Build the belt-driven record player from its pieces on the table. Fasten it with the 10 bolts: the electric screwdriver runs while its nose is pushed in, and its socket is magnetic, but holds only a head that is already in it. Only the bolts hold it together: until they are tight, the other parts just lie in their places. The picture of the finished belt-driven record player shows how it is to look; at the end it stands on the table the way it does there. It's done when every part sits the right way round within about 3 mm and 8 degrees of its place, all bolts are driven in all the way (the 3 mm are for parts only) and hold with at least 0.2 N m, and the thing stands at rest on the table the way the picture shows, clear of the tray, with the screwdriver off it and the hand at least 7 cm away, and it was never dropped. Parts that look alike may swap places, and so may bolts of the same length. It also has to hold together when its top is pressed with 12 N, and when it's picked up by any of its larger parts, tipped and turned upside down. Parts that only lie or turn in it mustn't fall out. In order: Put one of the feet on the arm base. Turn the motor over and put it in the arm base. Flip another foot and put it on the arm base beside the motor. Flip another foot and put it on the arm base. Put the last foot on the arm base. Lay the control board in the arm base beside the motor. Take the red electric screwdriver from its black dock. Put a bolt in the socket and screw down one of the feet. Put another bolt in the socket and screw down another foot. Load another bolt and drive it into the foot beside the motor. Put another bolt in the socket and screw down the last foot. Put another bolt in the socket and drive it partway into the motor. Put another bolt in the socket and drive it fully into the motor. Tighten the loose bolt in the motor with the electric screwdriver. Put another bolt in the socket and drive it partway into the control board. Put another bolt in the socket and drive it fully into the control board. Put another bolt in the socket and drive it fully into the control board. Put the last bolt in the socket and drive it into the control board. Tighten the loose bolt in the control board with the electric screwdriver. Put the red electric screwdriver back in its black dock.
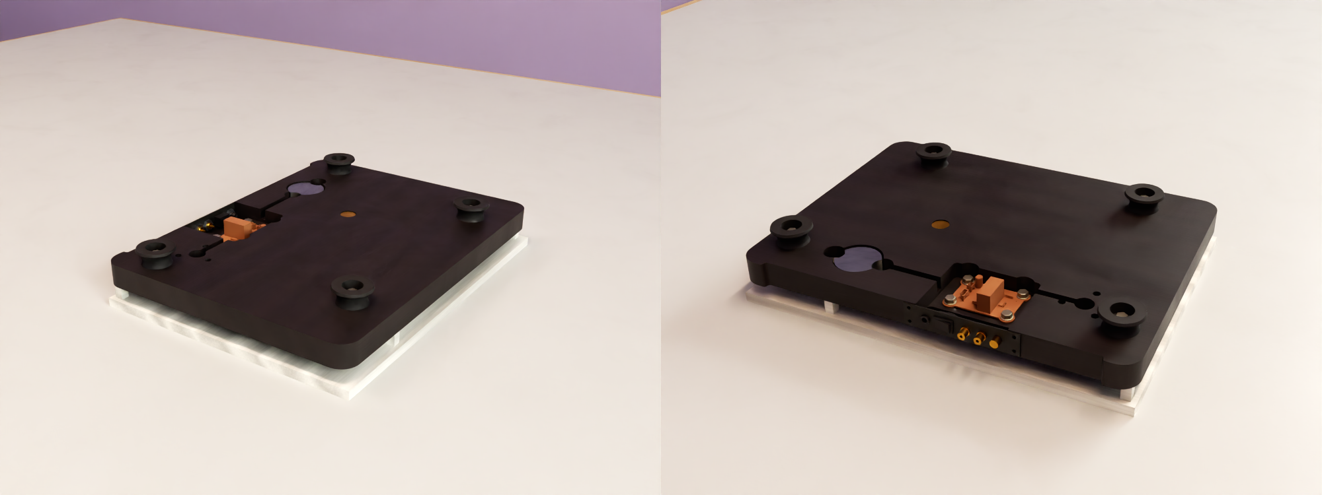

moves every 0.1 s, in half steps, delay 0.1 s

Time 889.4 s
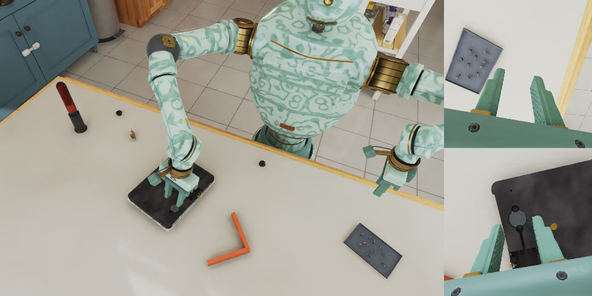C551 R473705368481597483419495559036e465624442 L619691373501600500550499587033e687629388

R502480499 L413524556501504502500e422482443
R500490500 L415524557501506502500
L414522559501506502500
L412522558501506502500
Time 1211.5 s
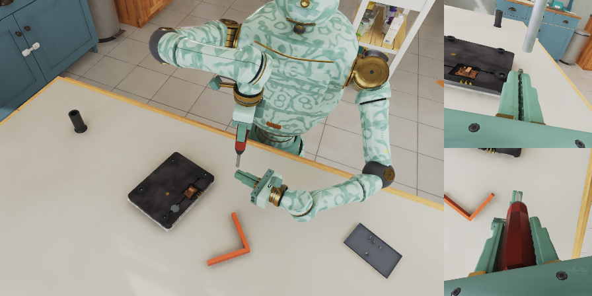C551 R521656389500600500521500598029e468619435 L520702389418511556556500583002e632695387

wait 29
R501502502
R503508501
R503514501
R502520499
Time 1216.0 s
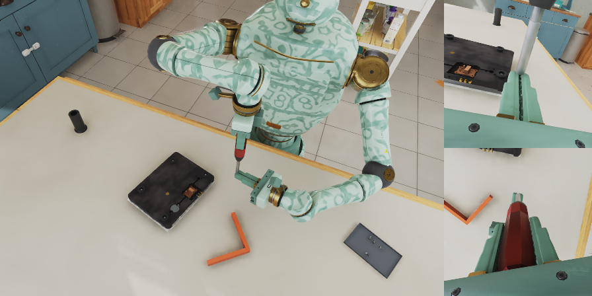C551 R521663388500600500521500598029e467624434 L521702389418512556557500582001e632695387

R501498502
R501496502 L501496502501500502509
R501496502
R501496502
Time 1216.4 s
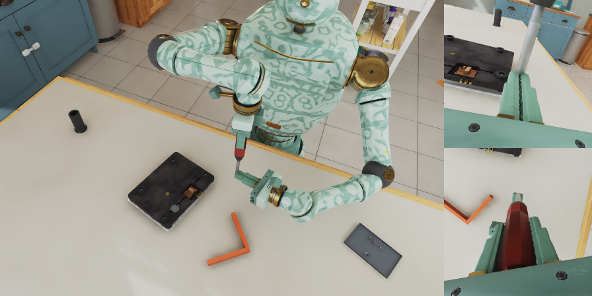C551 R521662389500600500521500598029e467624434 L521702389418511557557500582002e632695387

hold
L501498502500500500509
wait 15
L500498500500500500514
L500500500500500500507
hold
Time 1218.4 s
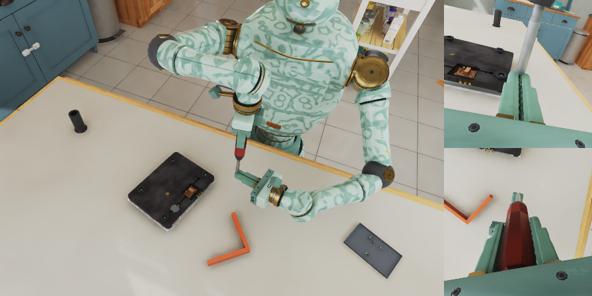C551 R521662388500600500521500598029e467624434 L520702389418511557557500582002e632695387

hold
hold
hold
hold
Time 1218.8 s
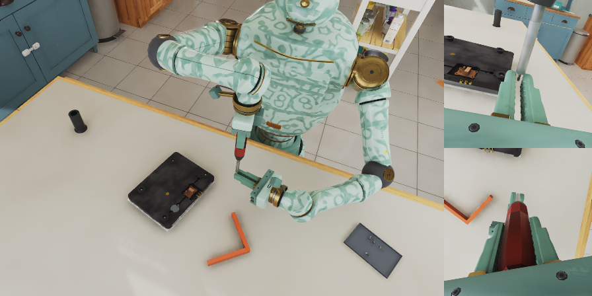C551 R521662389500600500521500598029e467624434 L520702389418511557557500582008e632695387

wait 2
R499496503 L504498500
R497496503 L507498497
R486498504 L523498488499500498500
R468500502 L549498478498500494500
R452504494 L571500468494498485500
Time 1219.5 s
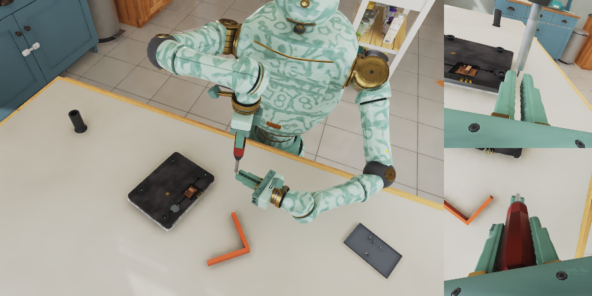C551 R519663389500600500521500598029e465624436 L524702387418512556557499582008e636693387

R437510483 L588502461488498477500
R430514473 L595506458485500469500
R429514464 L598512459483500464500
R429514460 L600512459482498462500
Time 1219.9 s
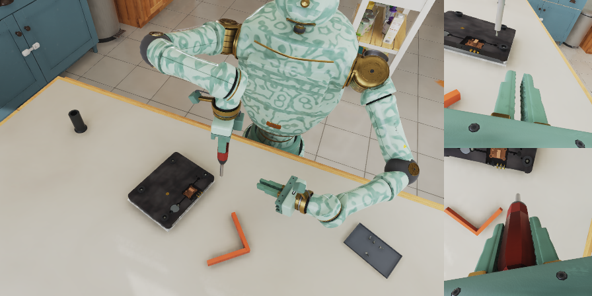C551 R503666383500600500521499598029e460625439 L546703377423536552555496584008e651682385

R429514458 L600510459482498462500
R429514458 L602510458482498462500
R429516460 L602512460481498460500
R431518459 L602510460479496461500
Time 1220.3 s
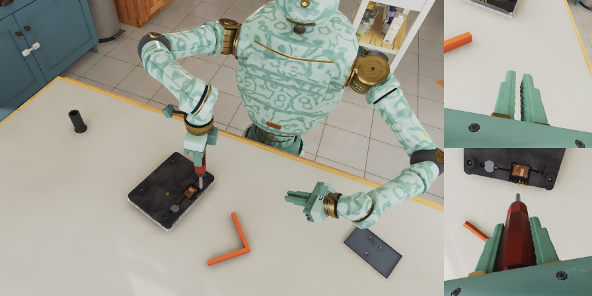C551 R489670375500600501521499598029e459627439 L565705369434560545551493585008e663669385

R433520458 L603508457479496461500
R439524462 L605506456479496461500
R447528470 L606506458480496463500
R462526481 L607508460480496463500
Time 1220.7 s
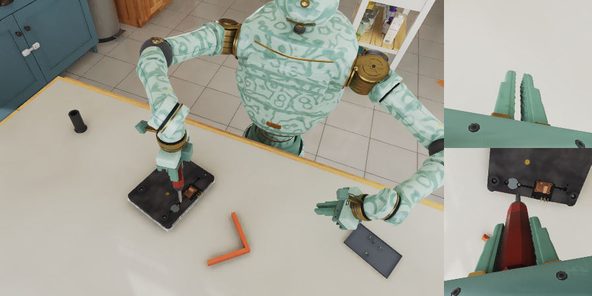C551 R473676366500600501521499598029e461630436 L590707358454584531545492589008e671660388

R478518489 L608510457478494462500
R492510497 L605512456478494462500
R499504498 L604512459478494462500
L603514457478494463500
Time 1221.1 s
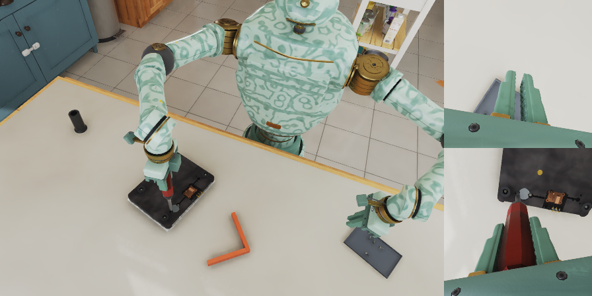C551 R470680364500600500521500598029e461632436 L613710349478596515539495592008e676655392

L603518457477494466500
L593530464481496471500
L577544470486496478500
L551546481492498486500
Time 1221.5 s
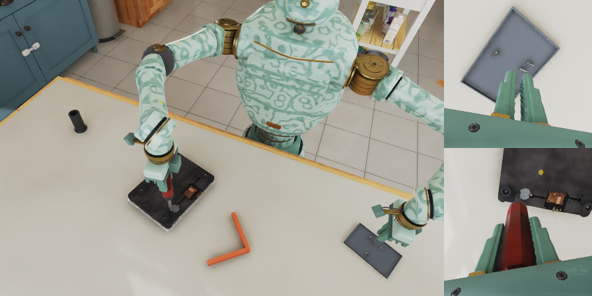C551 R470680364500600500521500598029e461632435 L633717341498600501535499594008e680654396

L525534492
L508520499
L502508499
L500502500
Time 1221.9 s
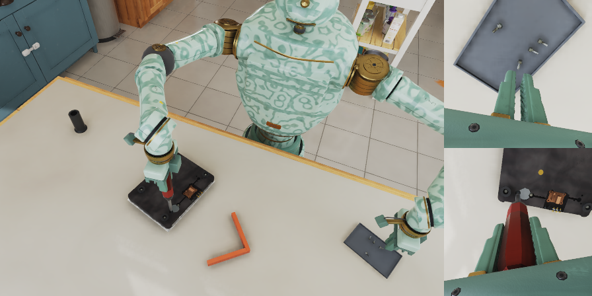C551 R470680364500600500521500598029e461632435 L636722340501600500535500594008e680655396

hold
L501500502
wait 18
R499498503
R499500503
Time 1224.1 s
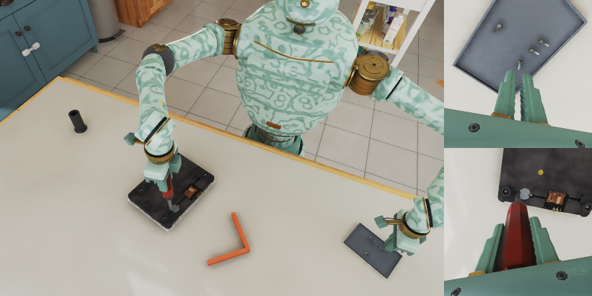C551 R470680364500600500521500598029e461632435 L636722340501600500535500594008e680655396

R499504503
R501506502
R501506502
R501506502
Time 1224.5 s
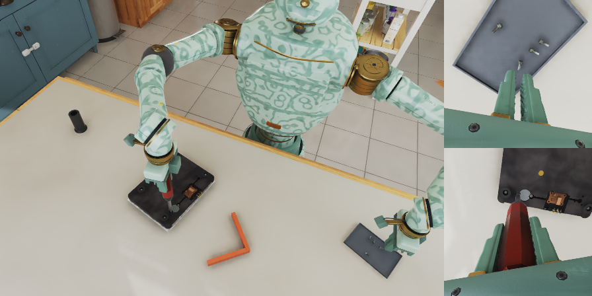C551 R470682364500600500521500598029e461633436 L636722340501600500535500594008e680655396

R501506502
R501506502
R501504502
R501502502
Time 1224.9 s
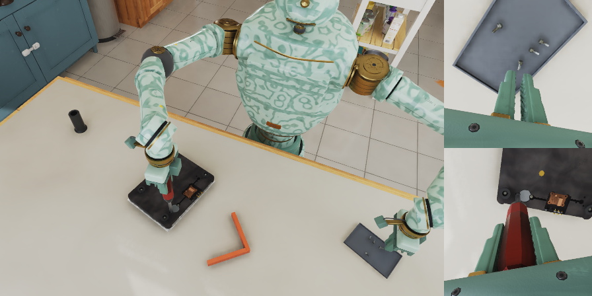C551 R470684364500600500521500598029e461635436 L636722340501600500535500594008e680655396

R501502502
R501504502
R501504502
R501504502
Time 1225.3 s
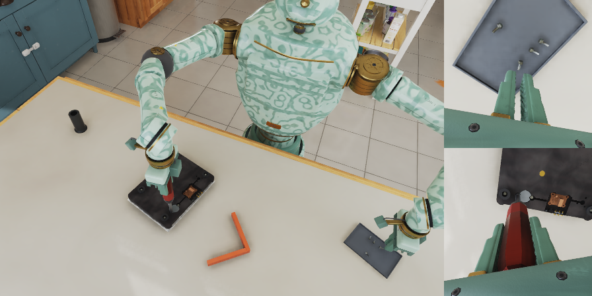C551 R470685364500600500521500598029e460635436 L636722340501600500535500594008e680655396

R501504502
R501504502
R501496502
hold
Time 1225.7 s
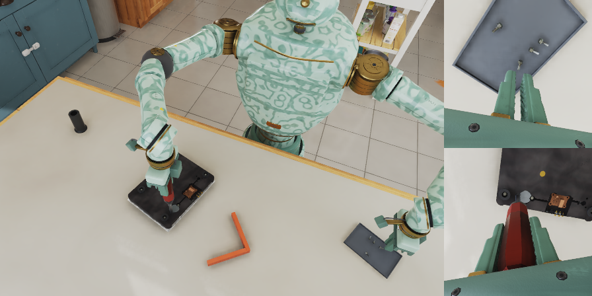C551 R470686364500600500521500598029e460636436 L636722340501600500535500594008e680655396

hold
hold
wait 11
R501502502
R501506502
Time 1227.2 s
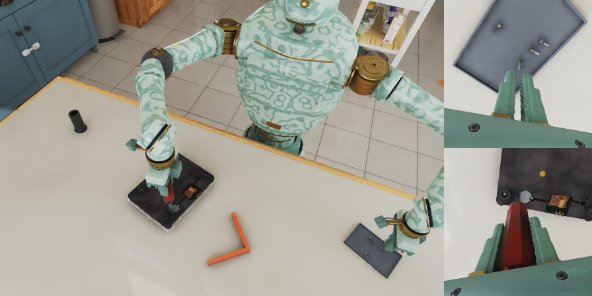C551 R470686364500600500521500598029e460636436 L636722340501600500535500594008e680655396

hold
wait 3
R501504502
R501508502
L500502500
